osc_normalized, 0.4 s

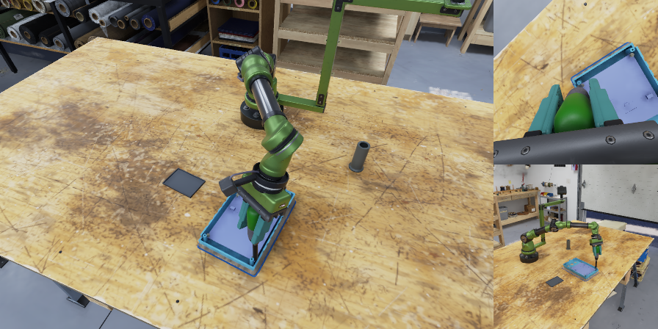R 605 182 934, 30 -16 -94, -50 -87 -1, 36. Camera 924 304 1481, -65 -26 -72, -36 93 -2

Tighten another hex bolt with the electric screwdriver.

[0.001, 0.003, -0.014, 0.000, 0.000, 0.000, 0.42]
